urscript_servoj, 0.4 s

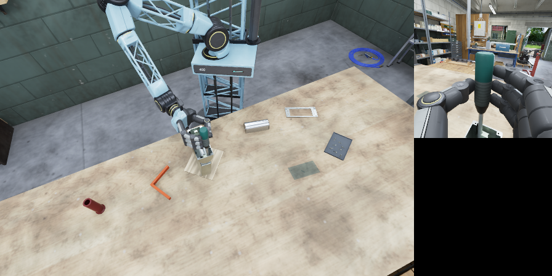R joints 62 54 52 131 99 49 -90, 680 74 311, 61 79 -1, 79 -61 1, 25, tips 0 -25 176, 30 24 178, 0 24 178, -30 23 178. Torso joints 506. Base. Camera 1110 251 970, -53 -20 -82, -21 97 -10
servoj([1.0862, 0.9396, 0.9108, 2.2836, 1.7297, 0.8526, -1.5635])
rq_move(213)
set_thumb([0.000, -0.025, 0.176])
set_index([0.030, 0.024, 0.178])
set_middle([0.000, 0.024, 0.178])
set_ring([-0.030, 0.023, 0.178])
set_torso([0.506])
set_base([0.000, 0.000, 0.0000])

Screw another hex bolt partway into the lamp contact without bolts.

servoj([1.0910, 0.9249, 0.9187, 2.2875, 1.7345, 0.8500, -1.5517])
rq_move(238)
set_thumb([0.000, 0.000, 0.165])
set_index([0.030, 0.010, 0.173])
set_middle([0.000, 0.008, 0.173])
set_ring([-0.030, 0.008, 0.173])
set_base([0.000, 0.000, 0.0004])
